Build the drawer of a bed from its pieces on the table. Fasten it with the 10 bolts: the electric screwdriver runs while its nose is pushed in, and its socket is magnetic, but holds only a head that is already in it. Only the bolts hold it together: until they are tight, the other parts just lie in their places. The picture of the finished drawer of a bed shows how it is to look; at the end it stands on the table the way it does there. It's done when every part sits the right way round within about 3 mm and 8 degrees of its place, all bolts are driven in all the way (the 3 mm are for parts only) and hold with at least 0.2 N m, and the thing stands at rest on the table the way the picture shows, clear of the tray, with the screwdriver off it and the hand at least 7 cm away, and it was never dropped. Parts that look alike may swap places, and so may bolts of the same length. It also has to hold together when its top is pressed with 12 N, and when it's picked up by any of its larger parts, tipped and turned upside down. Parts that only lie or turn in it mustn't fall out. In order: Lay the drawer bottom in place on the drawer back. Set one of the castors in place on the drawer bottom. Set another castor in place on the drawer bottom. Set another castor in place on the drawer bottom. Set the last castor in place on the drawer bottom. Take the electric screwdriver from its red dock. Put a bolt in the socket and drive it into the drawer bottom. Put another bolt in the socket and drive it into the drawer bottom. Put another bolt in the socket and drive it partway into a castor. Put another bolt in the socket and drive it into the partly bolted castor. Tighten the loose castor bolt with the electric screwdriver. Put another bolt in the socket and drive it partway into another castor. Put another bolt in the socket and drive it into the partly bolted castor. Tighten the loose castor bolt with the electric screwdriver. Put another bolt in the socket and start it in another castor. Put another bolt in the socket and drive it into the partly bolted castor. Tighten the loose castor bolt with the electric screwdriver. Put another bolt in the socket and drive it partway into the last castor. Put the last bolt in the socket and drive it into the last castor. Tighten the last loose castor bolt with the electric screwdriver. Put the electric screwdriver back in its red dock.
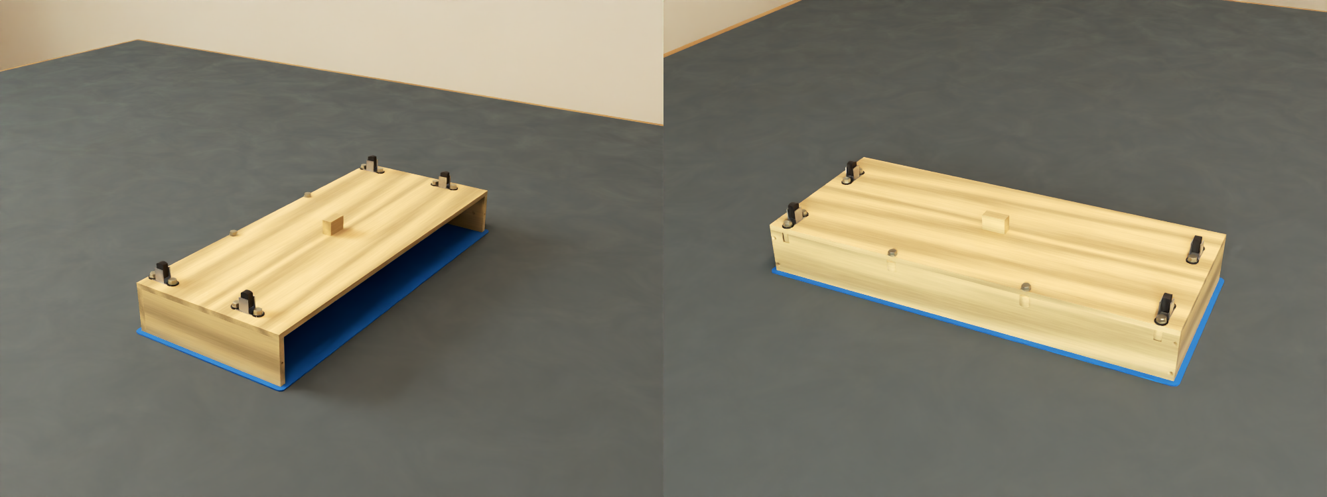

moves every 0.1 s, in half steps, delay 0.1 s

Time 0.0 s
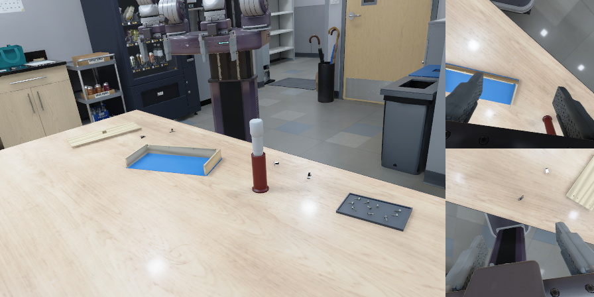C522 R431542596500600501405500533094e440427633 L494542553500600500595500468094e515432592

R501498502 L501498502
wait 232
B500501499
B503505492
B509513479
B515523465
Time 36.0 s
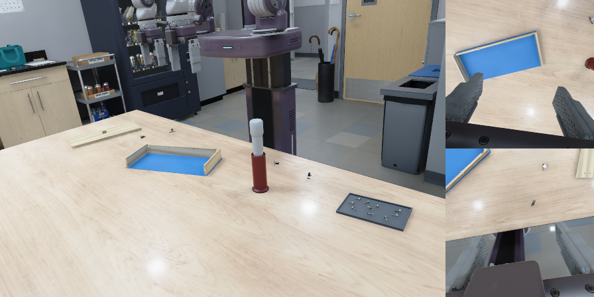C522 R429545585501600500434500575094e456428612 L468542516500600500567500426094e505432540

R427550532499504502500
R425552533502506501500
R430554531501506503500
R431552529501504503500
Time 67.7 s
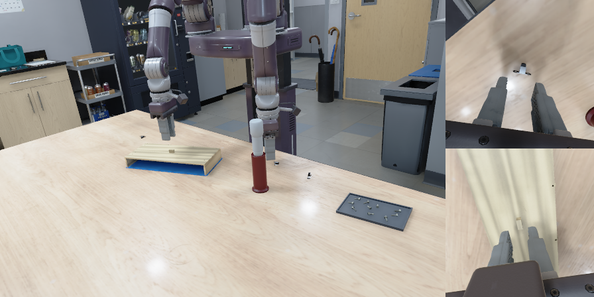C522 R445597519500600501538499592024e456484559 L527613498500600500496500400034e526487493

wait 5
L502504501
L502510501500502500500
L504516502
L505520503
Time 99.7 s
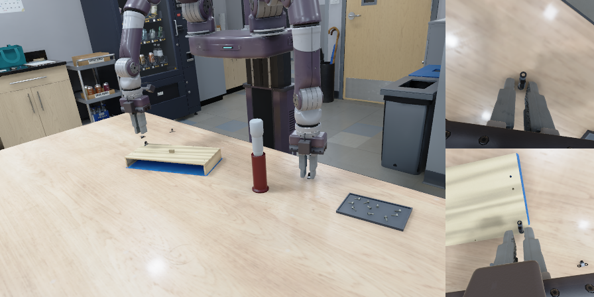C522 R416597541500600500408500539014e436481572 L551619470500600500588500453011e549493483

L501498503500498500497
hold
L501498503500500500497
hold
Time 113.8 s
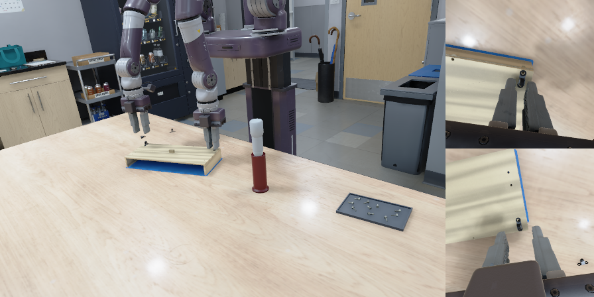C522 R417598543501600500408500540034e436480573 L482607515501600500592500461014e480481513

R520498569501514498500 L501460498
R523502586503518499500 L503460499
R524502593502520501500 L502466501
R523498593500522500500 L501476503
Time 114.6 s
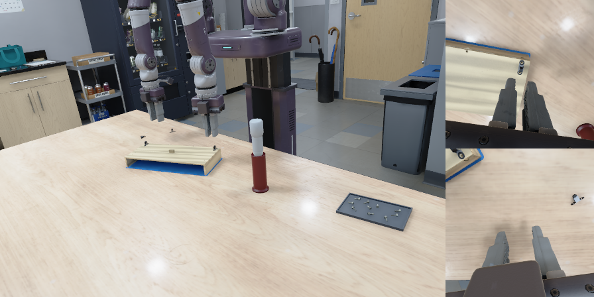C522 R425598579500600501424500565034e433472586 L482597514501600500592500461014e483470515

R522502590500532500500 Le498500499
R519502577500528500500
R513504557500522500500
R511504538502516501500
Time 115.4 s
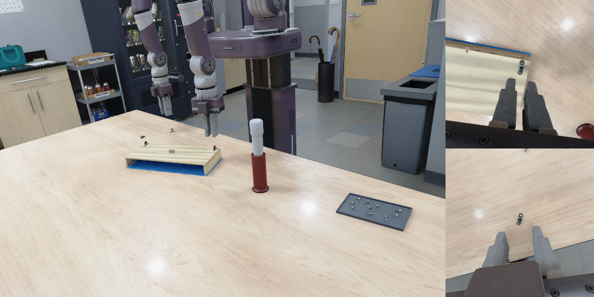C522 R430600602500600500445500584034e429473601 L482597514501600500592500461014e483470515

hold
hold
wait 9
R502500501500500500494
R502502501500504500500
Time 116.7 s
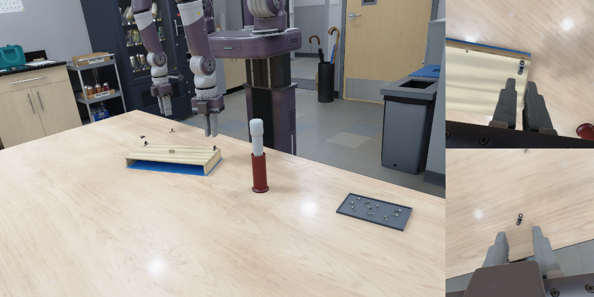C522 R430600602500600500445500584034e429472601 L482597514501600500592500461014e483470515

R502506501500510500494
R504516502500518500500
R504524502500526500495
R503532504500536500500
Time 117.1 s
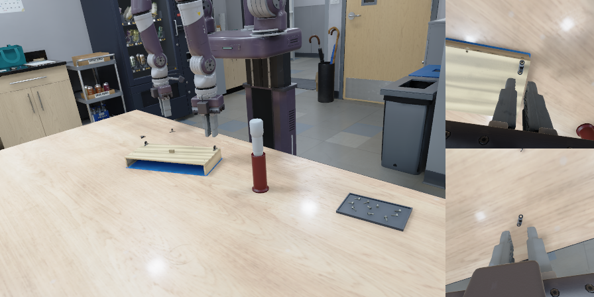C522 R430602602500600500452500588022e428475600 L482597514501600500592500461014e483470515

R503538504500542500500
R503534504500538500500e500536500
R503526504499530502500
R503516504499520502500
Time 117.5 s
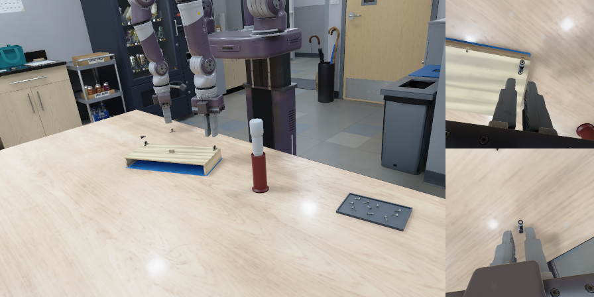C522 R430610602501600501478499598017e427483600 L481597514501600500592500461014e483470515

R501510503500512500500
R501506503500506500500
hold
hold
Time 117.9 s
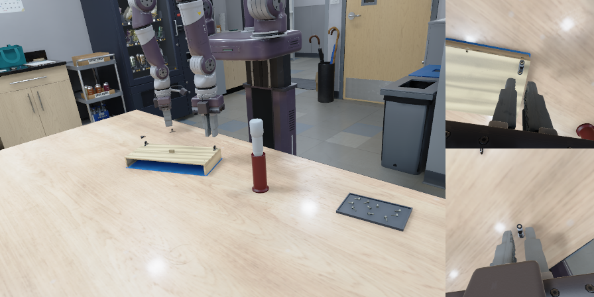C522 R431613603501600501489499599017e427486600 L482597514501600500592500461014e483470516

hold
hold
R500498500
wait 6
R502502501
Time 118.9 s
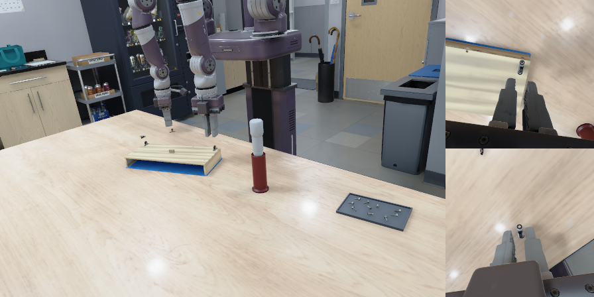C522 R430613603500600501489500599017e427486600 L482597514501600500592500461014e483470515

R502506501500498500500
R502512501500496500500
R504518502499496502500
R504520502499496502500
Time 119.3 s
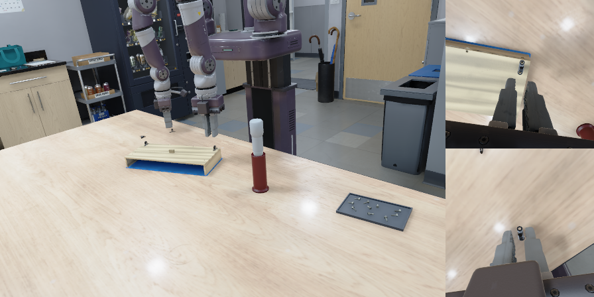C522 R431615603500600501487499599017e426487600 L482597514501600500592500461014e483470515

R503516499
R502512501
R499508502
R499504502
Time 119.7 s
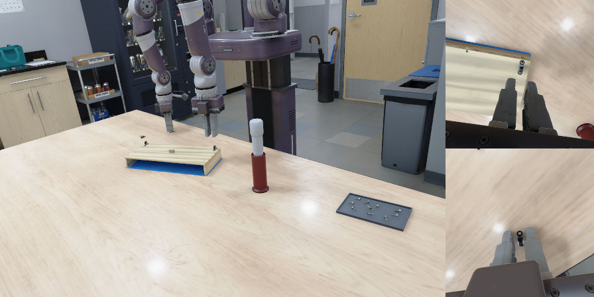C522 R431619603500600500486500599017e426492599 L482597514501600500592500461014e483470515

hold
hold
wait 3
R502498501500500500494
hold
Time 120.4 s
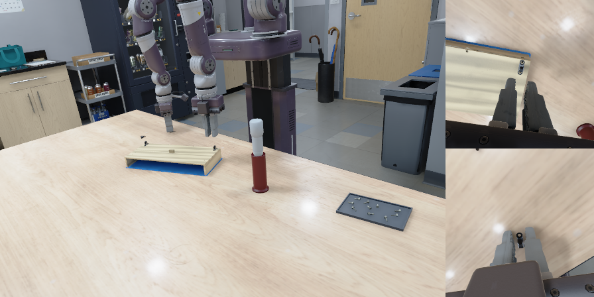C522 R431619603500600500486500599017e426492599 L482597514501600500592500461014e483470515

R502498501500500500497
hold
R500500500500500500497
hold
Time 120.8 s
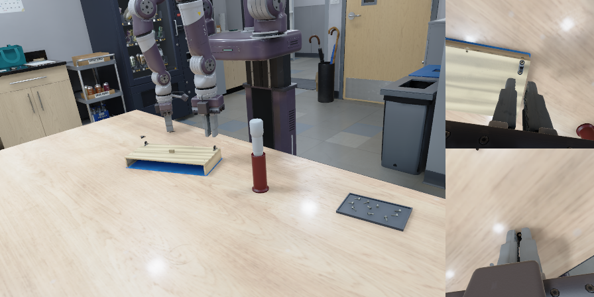C522 R431619603500600500486500599007e426492599 L482597514501600500592500461014e483470515

hold
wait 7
R502498501
R502494501
R502486501
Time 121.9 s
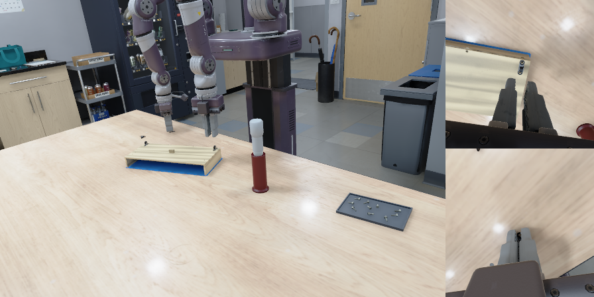C522 R430619602500600500486500599006e426492599 L482597514501600500592500461014e483470515

R500470500
R501458498
R501448494
R500442487
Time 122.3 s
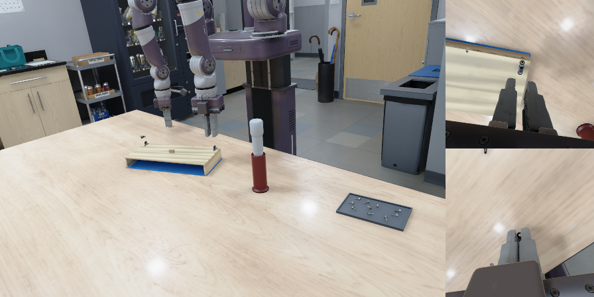C522 R430612602500600500486500599006e427486600 L482597514501600500592500461014e483470515

R495444473501494498500
R492450456501486498500
R488464441501476498500e516466466
R484476426501466498500
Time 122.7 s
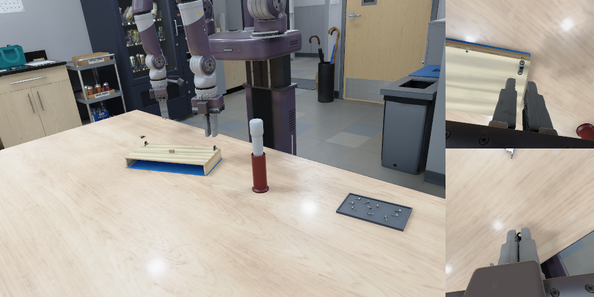C522 R429600594500600501479499598006e431474597 L482597514501600500592500461014e483470516

R481492414502458496500
R478500406501454498500
R477498403501454498500
R481494405501458498500
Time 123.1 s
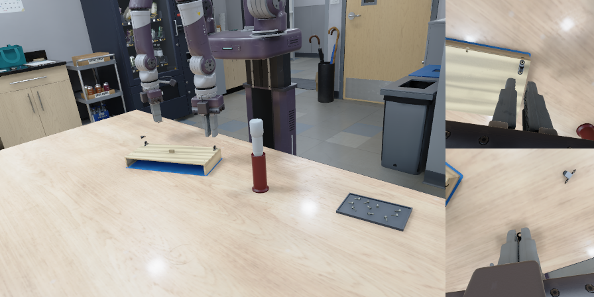C522 R424599575501600502449499586006e434473587 L482597514501600500592500461014e483470515

R483496401498460499500
R483500399498460499500
R480502402498462499500
R475502408497464501500
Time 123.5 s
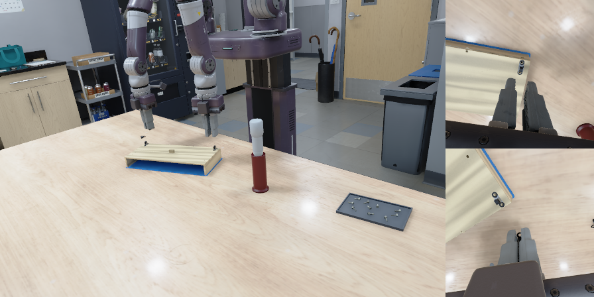C522 R420599553502600504426499567006e437478578 L482597514501600500592500461014e483470515

R474502410495466502500
R478502410495468502500
R483506419495474502500
R486514431495480502500
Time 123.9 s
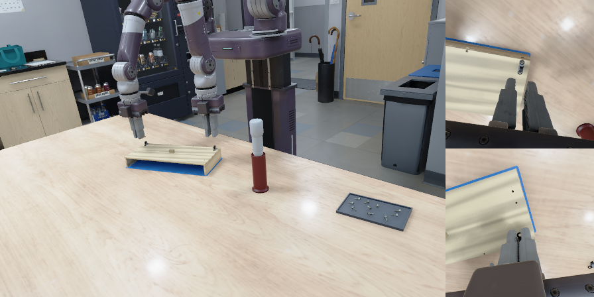C522 R415599533501600502411500546006e437486571 L482597514501600500592500461014e483470515

R488524450497488501500
R493528468497494501500
R495522482
R496512494
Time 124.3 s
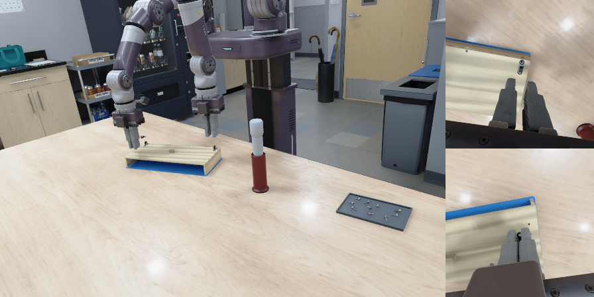C522 R413605523500600501408500538006e438498566 L482597514501600500592500461014e483470515

hold
hold
hold
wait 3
R502498501
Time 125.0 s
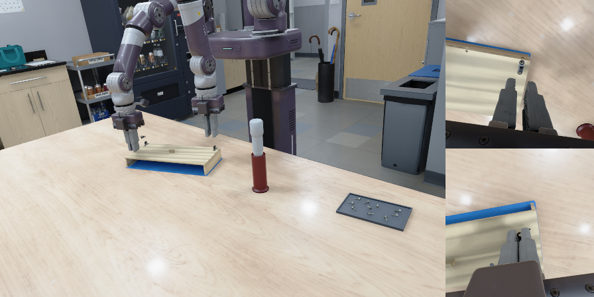C522 R412606522500600500408500539006e437500566 L482597514501600500592500461014e483470515

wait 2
R498500504
R493502506
R490502506
R492504507
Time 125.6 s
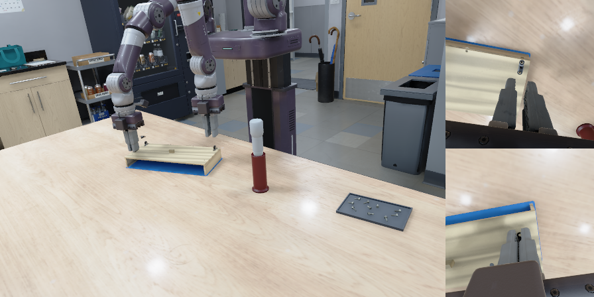C522 R412606523500600500408500539006e437501566 L482597514501600500592500461014e483470515

R492504507
R491504509
R491504509
R495504506
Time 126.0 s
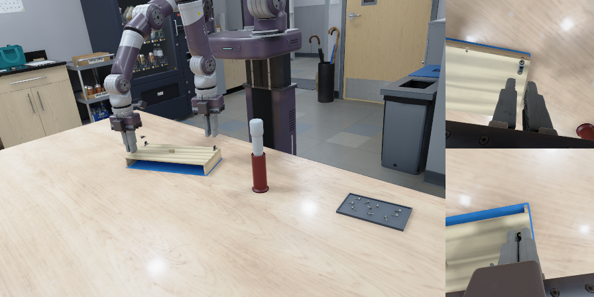C522 R409608524500600500408500539006e436502567 L482597514501600500592500461014e483470515

R499502502
R500502500
R499502502
R499502502
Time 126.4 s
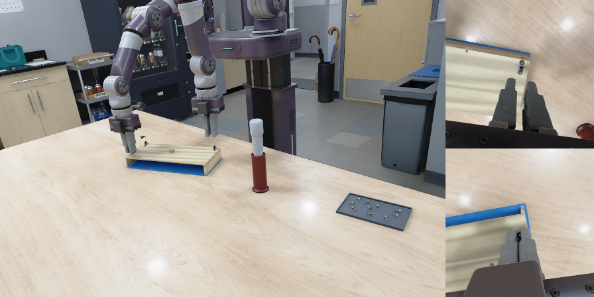C522 R409609524500600500408500539006e435503567 L482597514501600500592500461014e483470515

R501498503
hold
hold
hold
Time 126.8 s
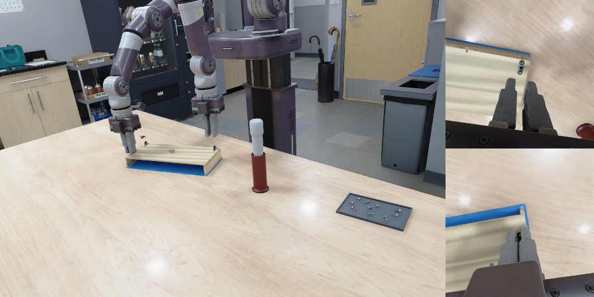C522 R408609524500600500408500539006e435503567 L482597514501600500592500461014e483470515

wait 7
R504498502
R504496500
R504496500
hold
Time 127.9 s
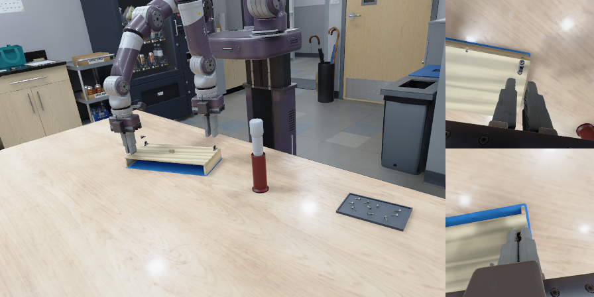C522 R409609524500600500408500539006e435503567 L482597514501600500592500461014e483470515

hold
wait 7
R502498501500500500508
hold
hold
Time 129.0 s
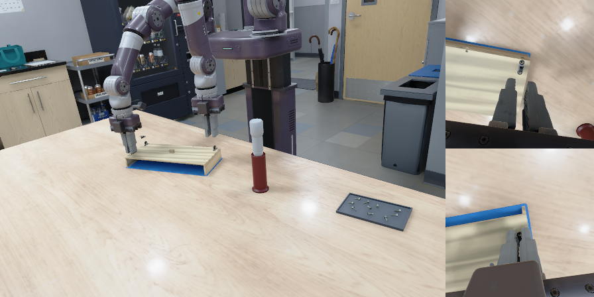C522 R409609524500600500408500539014e436503567 L482597514501600500592500461014e483470515

R501498503
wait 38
R501490503
R501482503
R501472503
